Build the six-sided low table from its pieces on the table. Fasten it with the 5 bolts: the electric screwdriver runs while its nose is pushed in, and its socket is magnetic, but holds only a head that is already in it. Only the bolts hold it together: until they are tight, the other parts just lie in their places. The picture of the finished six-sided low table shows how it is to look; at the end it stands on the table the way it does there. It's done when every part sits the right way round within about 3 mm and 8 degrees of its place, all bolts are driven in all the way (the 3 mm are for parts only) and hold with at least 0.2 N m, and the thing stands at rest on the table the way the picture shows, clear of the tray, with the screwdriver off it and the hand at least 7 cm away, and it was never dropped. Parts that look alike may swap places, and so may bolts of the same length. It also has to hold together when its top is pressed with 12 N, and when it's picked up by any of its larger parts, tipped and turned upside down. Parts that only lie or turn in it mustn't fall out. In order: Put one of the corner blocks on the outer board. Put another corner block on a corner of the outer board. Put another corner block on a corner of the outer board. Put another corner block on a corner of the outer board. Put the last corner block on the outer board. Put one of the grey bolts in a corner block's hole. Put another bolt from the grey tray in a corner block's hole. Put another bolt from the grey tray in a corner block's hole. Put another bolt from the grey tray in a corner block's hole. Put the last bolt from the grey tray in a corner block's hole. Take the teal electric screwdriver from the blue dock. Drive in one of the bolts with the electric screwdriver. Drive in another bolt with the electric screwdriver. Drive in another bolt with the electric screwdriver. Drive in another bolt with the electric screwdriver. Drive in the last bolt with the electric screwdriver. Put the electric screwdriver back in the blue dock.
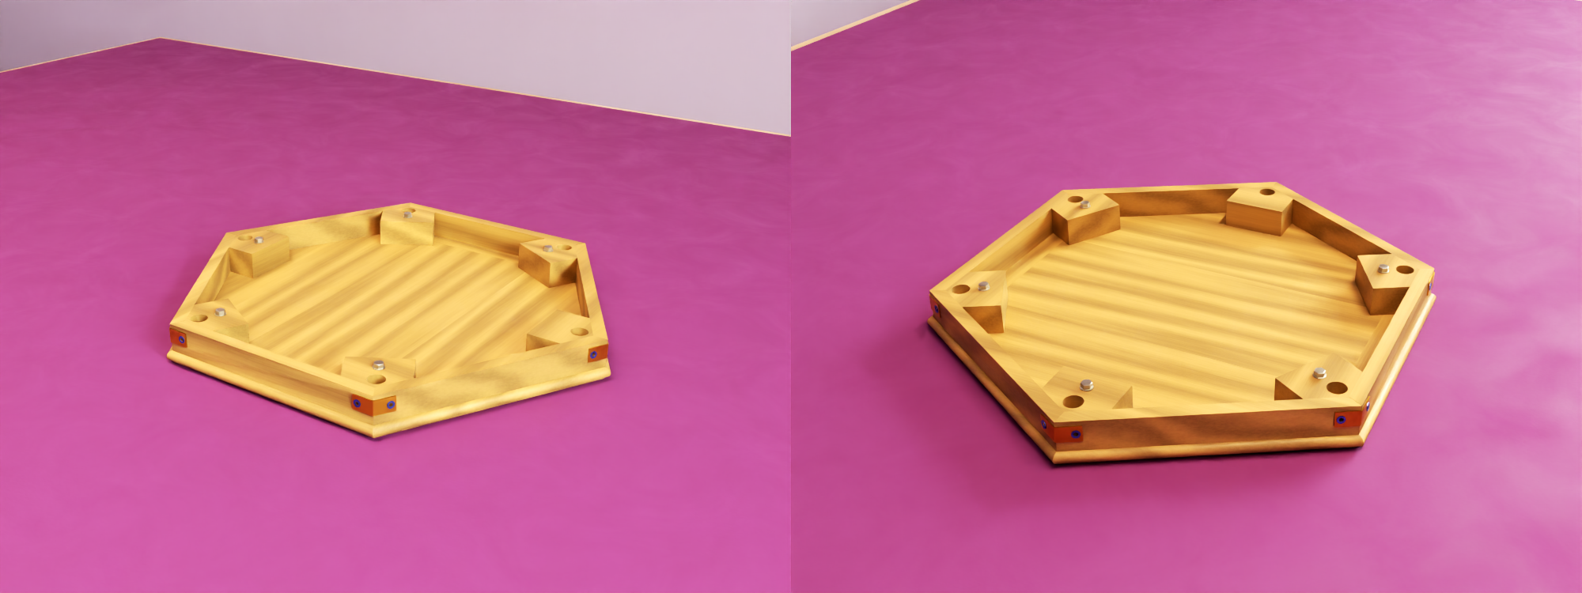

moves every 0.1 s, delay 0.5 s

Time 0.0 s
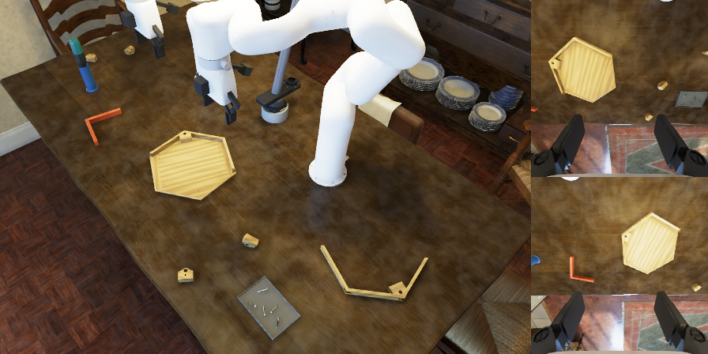C550 R419679518500600500566500425089e435633622 L471690462500600500566500425089e577634473

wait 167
R499501502500502500500 L502501499500499500500
R497503507499506499500 L506504494499495501500
R493507515498512499497 L513507488498489502494
R488511524498521498500 L522511481497482504500
R484515532498528497495 L529515475497476505488
R480518539497533496500 L534518469497471505500
R479520542497536496500 L536520468498468504490
R479521543498537495500 L538520466499466503500
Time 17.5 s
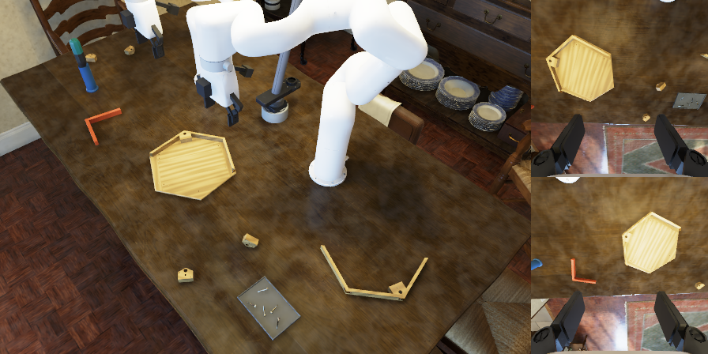C550 R417680522501600499559498419089e435634626 L474691460499600498572500431089e581635474

R481519540500536495496 L538521467501467501494
R480519541501537496500 L539520467503467500500
R480520542502537496500 L539521467504466498495
R480519541502536496497 L538520467505466496500
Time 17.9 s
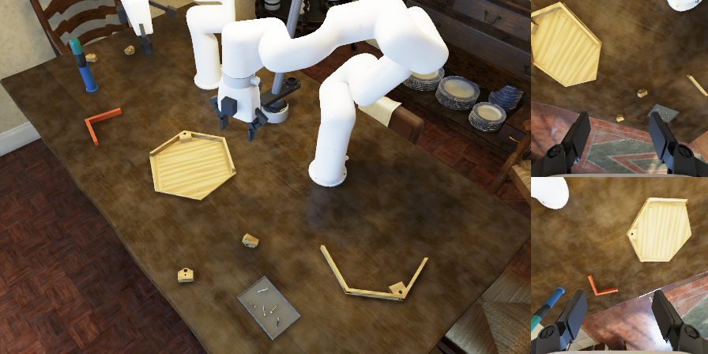C550 R409688537505600494516493402084e440640641 L488699448494600493594503465072e595642480

R480519541503537496495 L539521467507466493494
R481518540503537497500 L539520467508467492500
R481518539504537498500 L539520466508467491494
R480518539504537498500 L540520466507468490500
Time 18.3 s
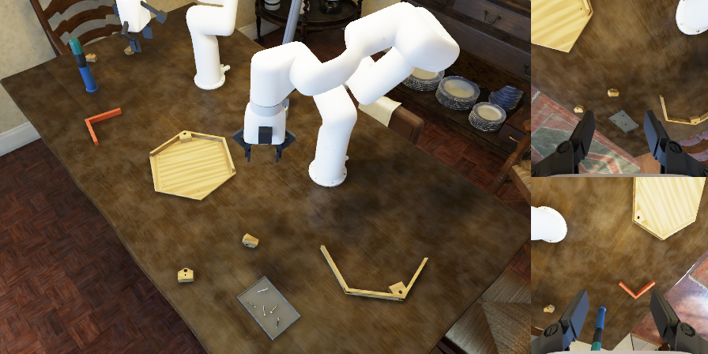C550 R400696554507599491463494407080e451646650 L504707434497600494599504513061e599646490

R481518540505537498496 L540521467506471489494
R482517540505536499500 L538520468505474490500
R481517539505536500500 L538520467503476491495
R481518538505536500500 L538520467501478492500
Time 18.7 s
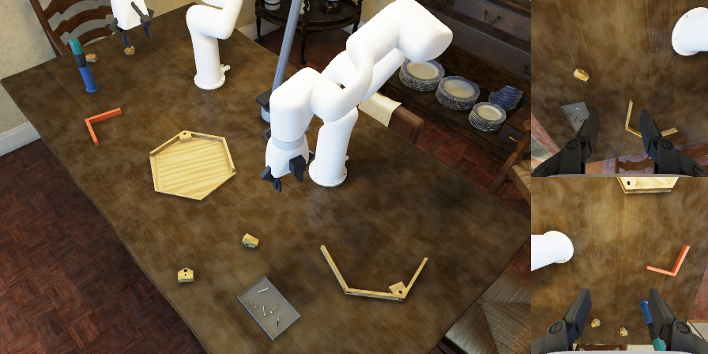C550 R393703569508599490424499435075e461649652 L519715422506600505584492553053e593642493

R480518539505538501496 L538521465498481493496
R480517539505537501500 L537521466496484496500
R481518539504536501500 L536520466494487499500
R481518540503536502500 L537521467491489501500
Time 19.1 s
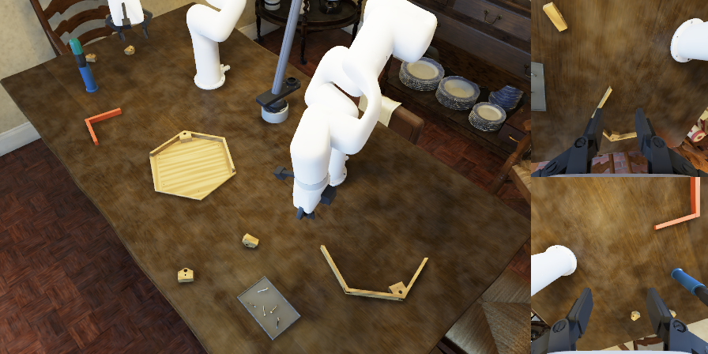C550 R384711588505600494401505490071e473649644 L537725407516597520549475583038e574633485

R480519542503538502495 L537521465489491504500
R479519541503537502500 L536521466488493507500
R479520541503537502500 L533521468488495509500
R478519543502537502500 L529522473489497509500
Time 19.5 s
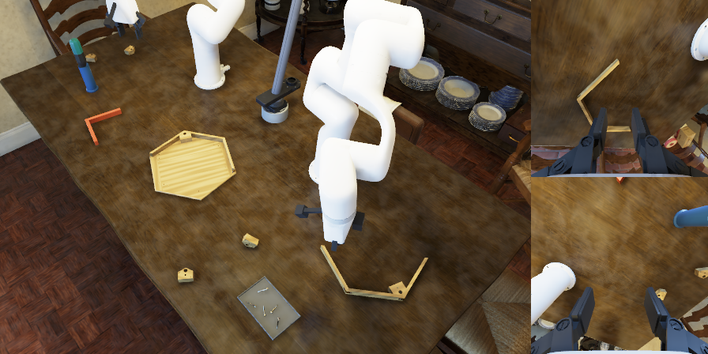C550 R375719604503600498410504544067e476644634 L554733393516596521525475594034e562630475

R478519543501537502500 L522522479491498507500
R478520543501537502500 L511521488
R479521543501537502500 L504518495497500501500
R478520543500537502500 L499510499
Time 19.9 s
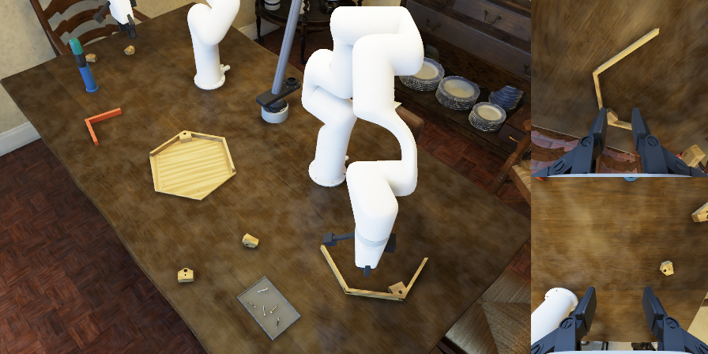C550 R367727622501600500446500584062e469637624 L569742379507599508515491598034e554631467

R478520543499537501500 L499504500
R481521536500530501500
R485523529500523501500 L498500500
R491522515500512501500
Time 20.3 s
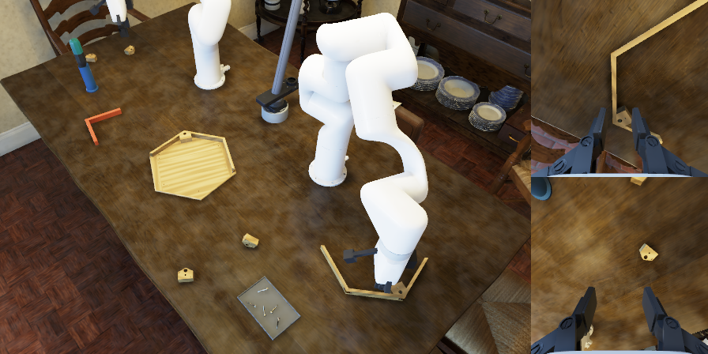C550 R358736639500600501498499600062e453631616 L575751373501600501513499599034e548634458

R496518505
R499509499501500501500
hold
R499500499
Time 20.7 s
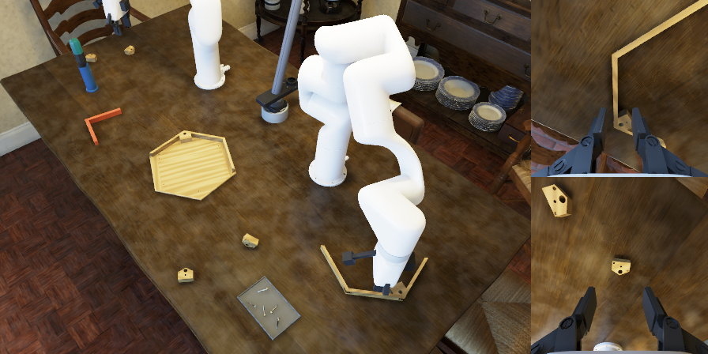C550 R351745655501600500542500591062e431631610 L575752373501600500513500599034e547634457

R500501500500500500500
hold
R500500500
hold
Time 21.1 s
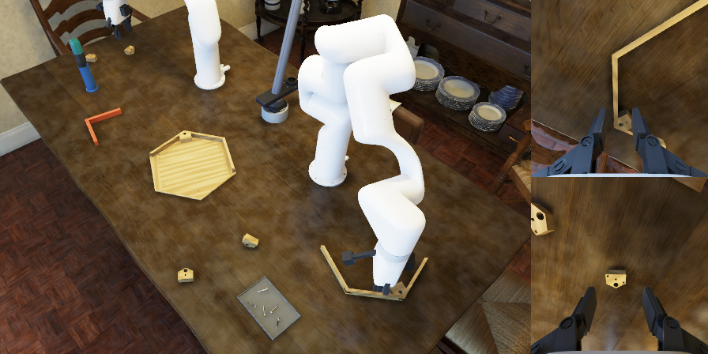C550 R350750657500600500546500589062e425632608 L575752373501600500513500599034e547634457

hold
hold
hold
hold
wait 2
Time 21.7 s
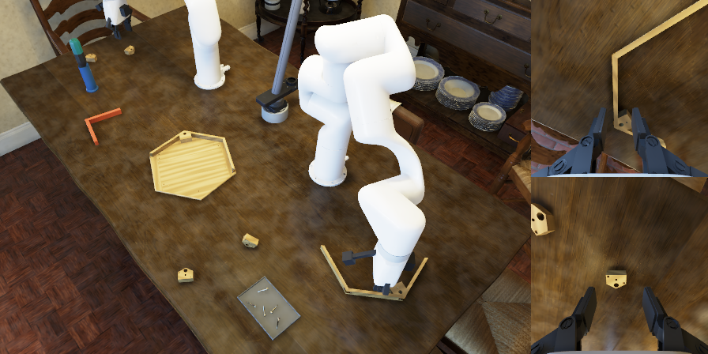C550 R350750656500600500546500589062e425632608 L575752373501600500513500599034e547634458

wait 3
L500502500
L500509498
L500517497500501501500
L501526496
L502530496
L500527498
L501519499
L500510500
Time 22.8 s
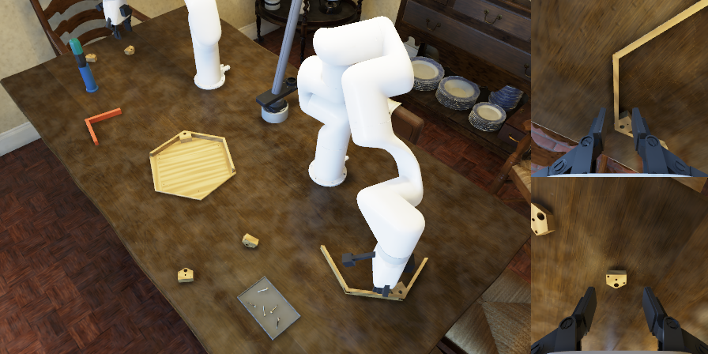C550 R350750656500600500546500589062e425632608 L575755373500600500514500599034e545635454

hold
hold
L501500500500500500466
hold
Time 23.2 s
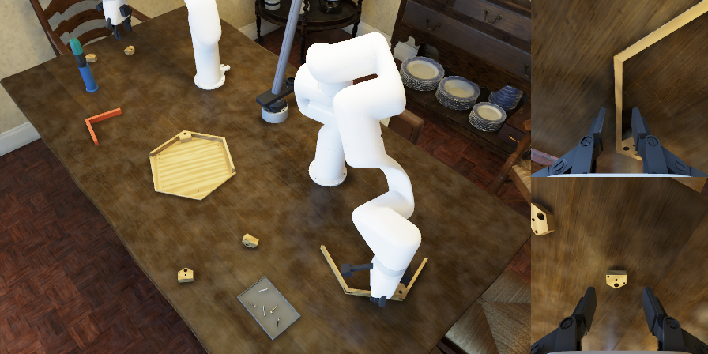C550 R350750656500600500546500589062e425632608 L576766371500600500514500599034e542640445

hold
hold
hold
hold
hold
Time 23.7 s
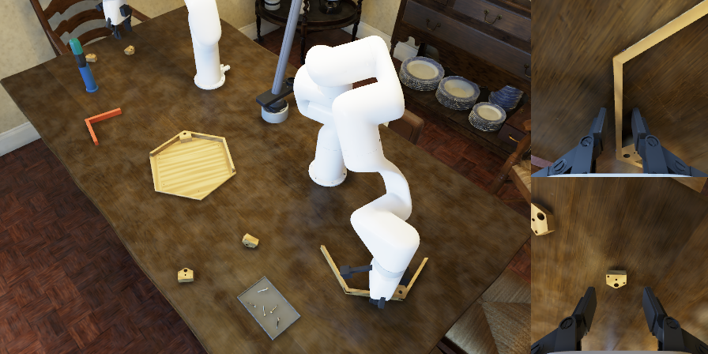C550 R350750657500600500546500589062e425632608 L576767372500600500514500599034e542640445

hold
hold
hold
hold
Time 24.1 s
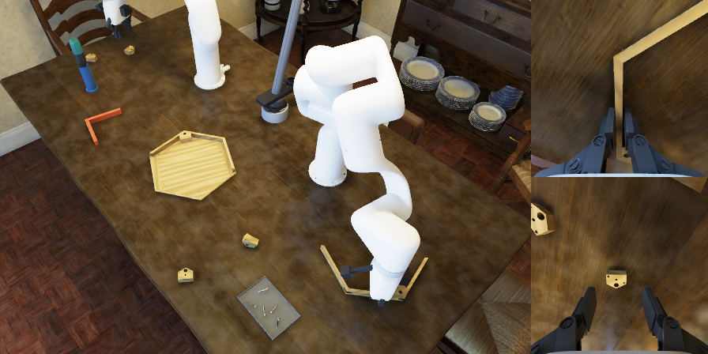C550 R350750656500600500546500589062e425632608 L576767371500600500514500599008e542640445

hold
hold
hold
hold
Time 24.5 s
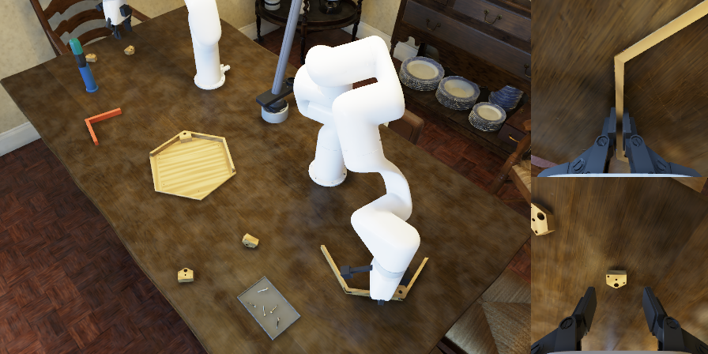C550 R350750656500600500546500589062e425632608 L576767371500600500514500599007e542640445

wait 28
L500498500
L500490500
L498480501
L490471505
L480468513
L468473520501501501500
L458481526502501501500
L452488529503501501500
L451489528502501501500
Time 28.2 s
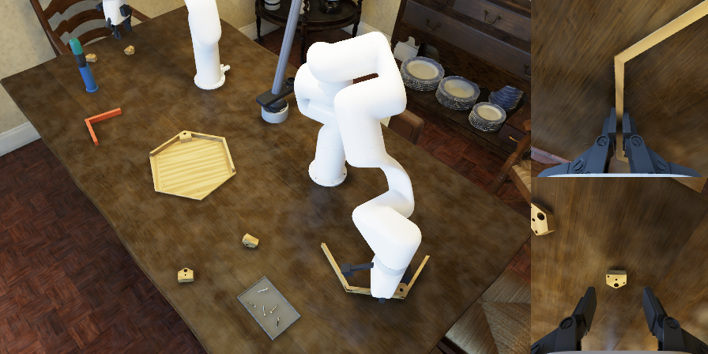C550 R350750657500600500546500589062e425632608 L575761372500600500514500599007e544637451

L452489528502502501500
L450489529
L453490528501501501500
L452491529501501501500e517502514
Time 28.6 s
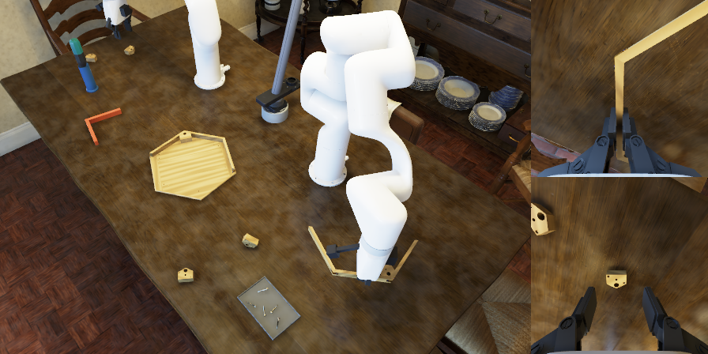C550 R350750656500600500546500589062e425632608 L560751381499600501515499599007e556631469

L454493528
L453494528501501500500
L450495529
L452495528
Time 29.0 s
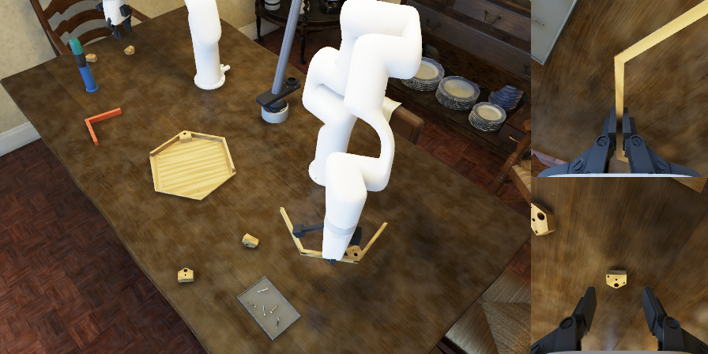C550 R350750656500600500546500589062e425632608 L540747392498600502516498599007e565631479

L452497528500501500500
L451497528
L452499529500501500500
L453499529500501500500
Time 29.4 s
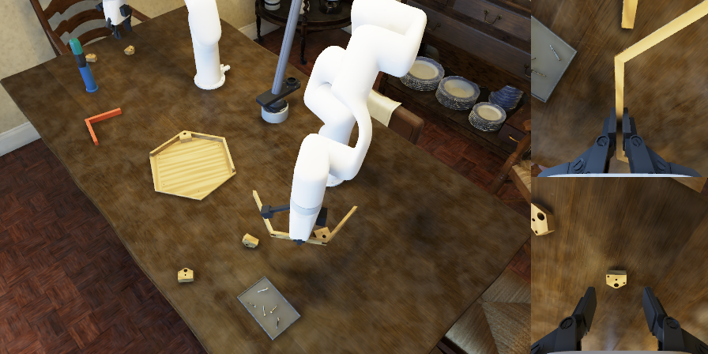C550 R350750657500600500546500589062e425632608 L520744404498600503518498598007e568631482

L452500531
L452501529499501500500
L454503528
L453504529
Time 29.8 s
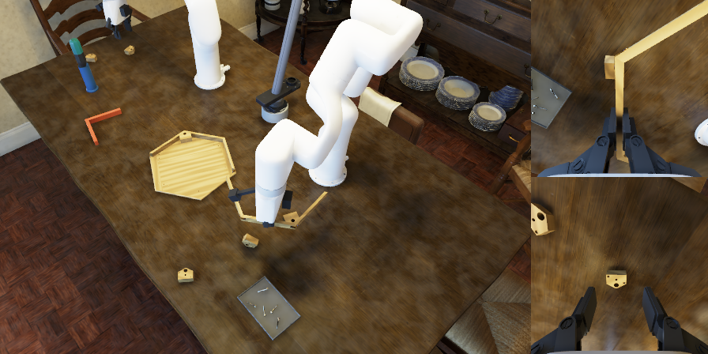C550 R350750656500600500546500589062e425632608 L502743414498600503518498598007e566631481

L453504529500501500500
L453506529
L452506529499501500500
L453507529499501500500
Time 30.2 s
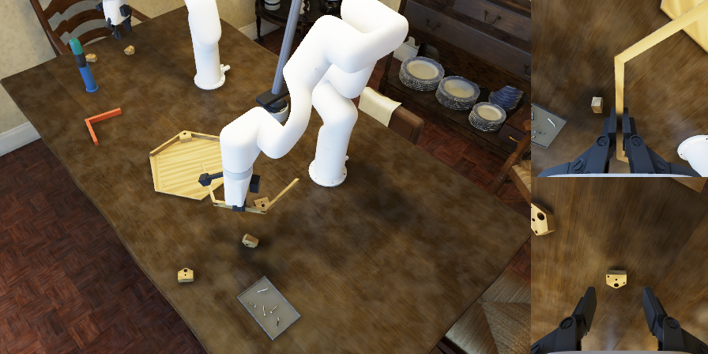C550 R350750656500600500546500589062e425632608 L479743428499600502520498598007e555630478

L453508529
L455510528500501500500
L459515526500502501500
L465519521
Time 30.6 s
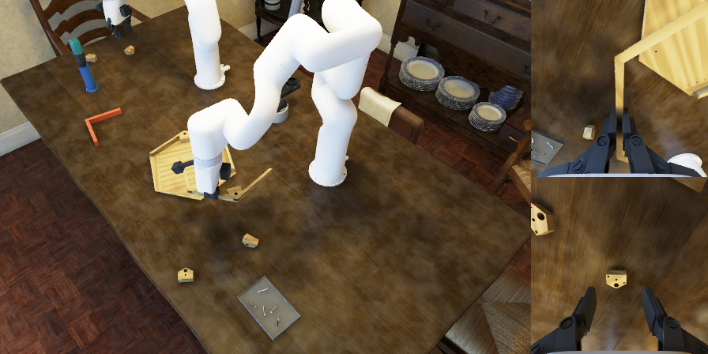C550 R350750656500600500546500589062e425632608 L459745440500600502520499598007e541631476

L479522512
L492518504
L499511499
hold
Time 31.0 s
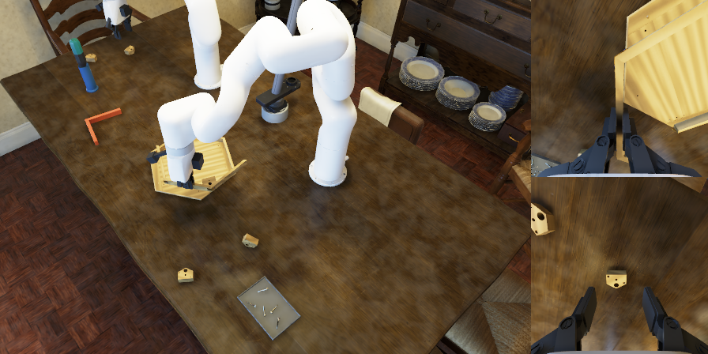C550 R350750656500600500546500589062e425632608 L440749452500600501522499598007e526635475

L500499499499500500500
hold
hold
hold
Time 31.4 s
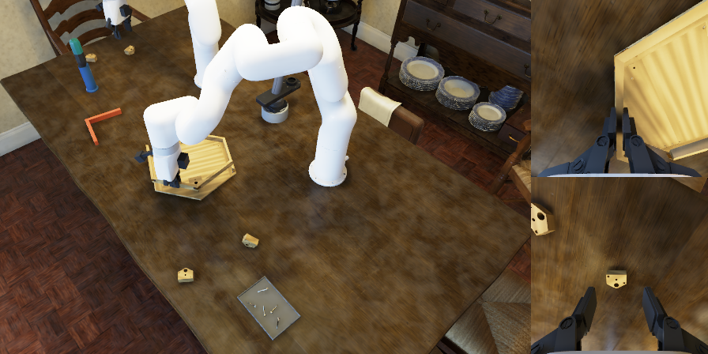C550 R350750656500600500546500589062e425632608 L432758457500600501523499597007e519639475

hold
hold
hold
hold
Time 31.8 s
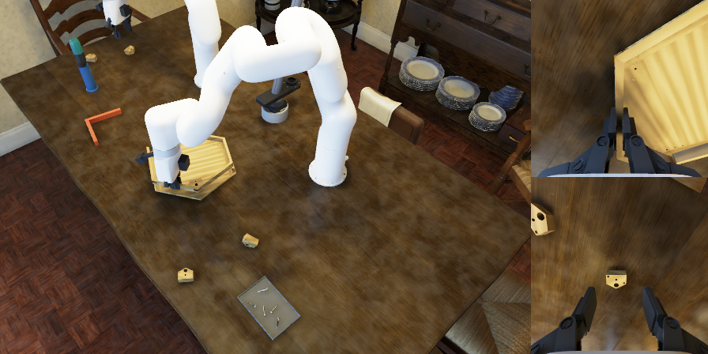C550 R350750657500600500546500589062e425632608 L432758457500600500523500597007e519639475

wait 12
L502502499500500501500
L504505497
L505508497500500501500
L503510498
L500508500
L498505501
L496502501
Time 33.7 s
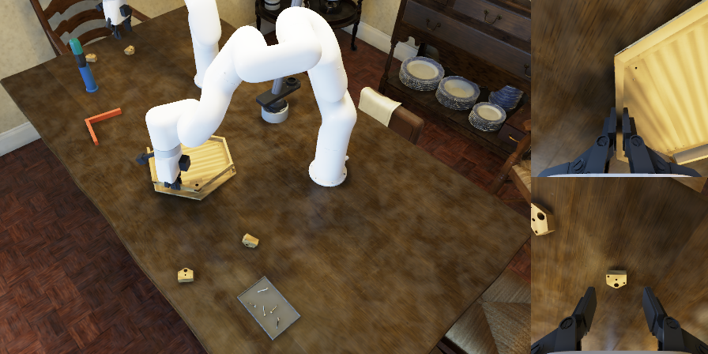C550 R350750656500600500546500589062e425632608 L433758456499600500523500597007e519639475

L497501501
L497501502499500502500
L498501502
L498501502
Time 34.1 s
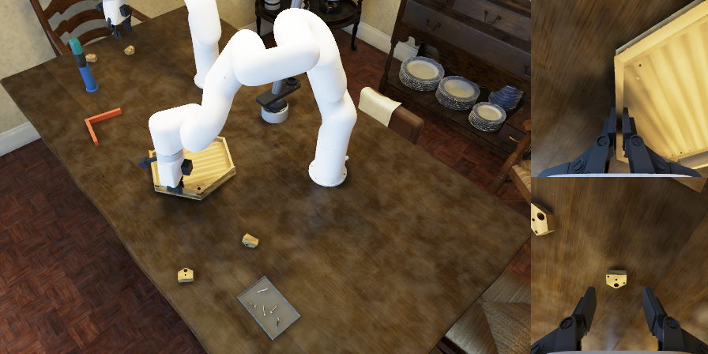C550 R350750656500600500546500589062e425632608 L433762456499600500523500597007e517640474

L499501503
L499502504
L499503504
L499503503500499501500
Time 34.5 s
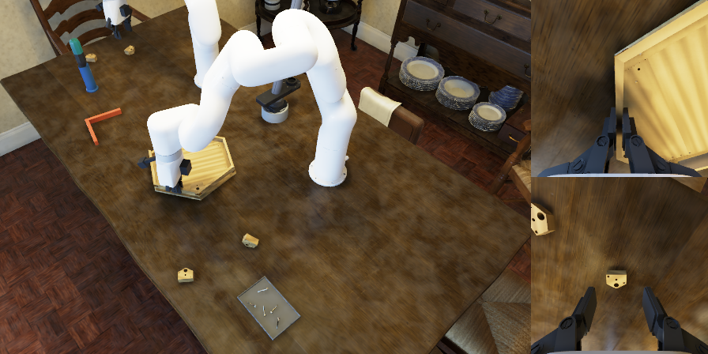C550 R350750656500600500546500589062e425632608 L432762456499600500524500597007e517640474

L500503501500499501500
hold
L501502500500499500500
hold
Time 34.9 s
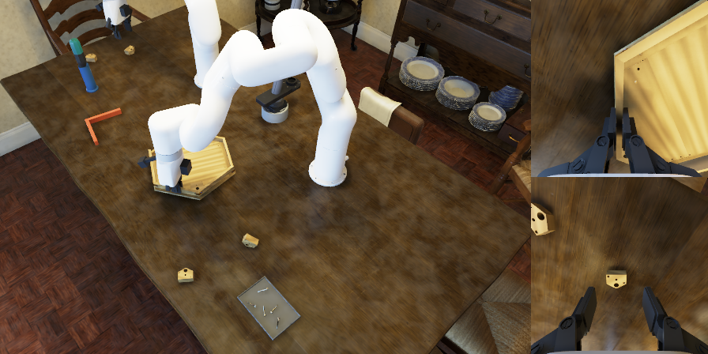C550 R350750656500600500546500589062e425632608 L432763457497600500524501597007e517640474

L500501500
hold
hold
hold
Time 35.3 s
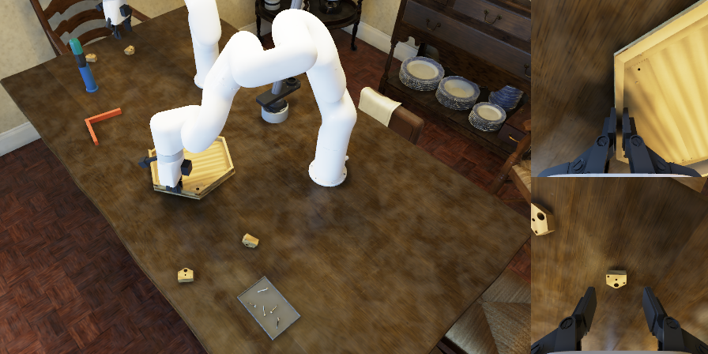C550 R350750656500600500546500589062e425632608 L432763457496600500524501597007e516640474

L500502500
L500504500
L501505500
L500504501
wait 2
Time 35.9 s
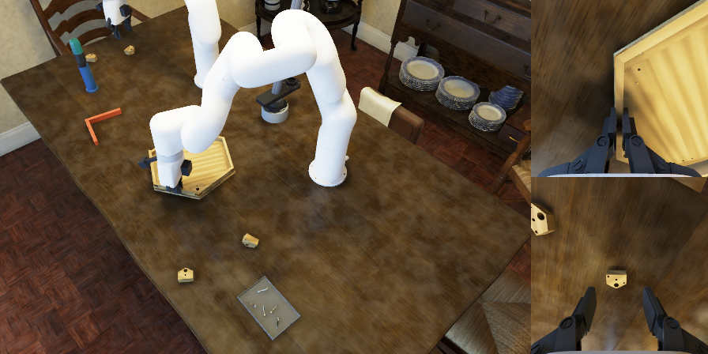C550 R350750656500600500546500589062e425632608 L432764457497600500524500597007e516640474

hold
hold
hold
hold
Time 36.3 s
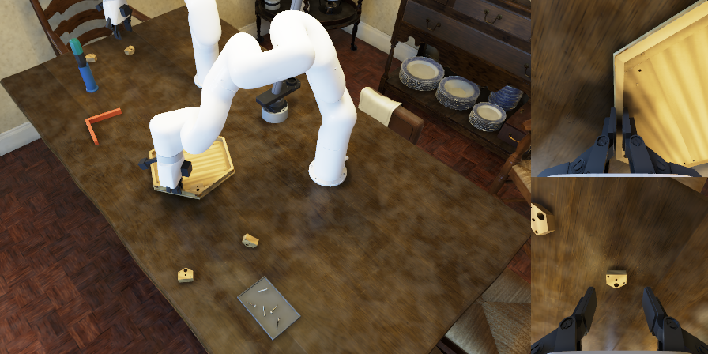C550 R350750656500600500546500589062e425632608 L432765457497600500524501597007e515641474

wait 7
L501501500
L500498500
L500495500
L500492501
L501491499
L502490497
L502489495
L503489495
L503491495
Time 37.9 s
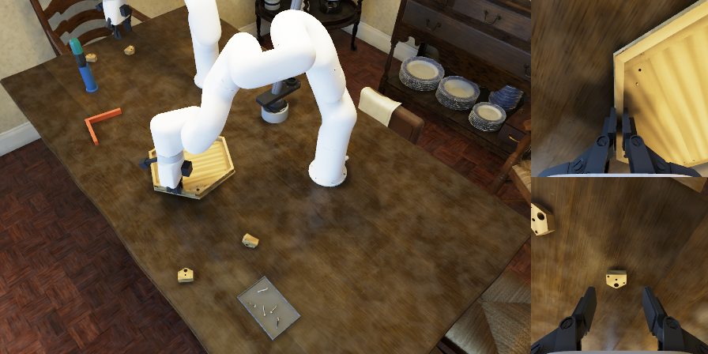C550 R350750656500600500546500589062e425632608 L432764457496600500523501597007e517640474

hold
hold
hold
hold
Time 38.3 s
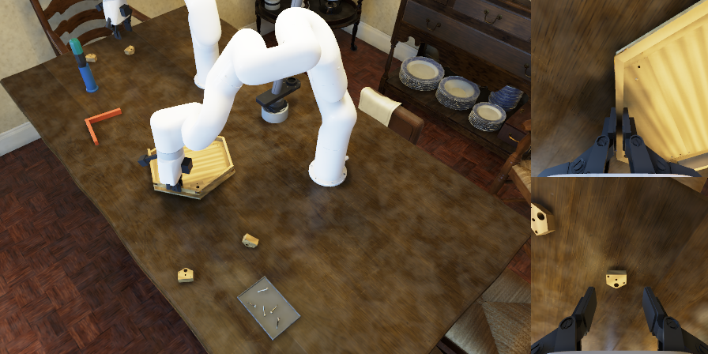C550 R350750656500600500546500589062e425632608 L433760457496600500522501597007e519639474

hold
hold
hold
hold
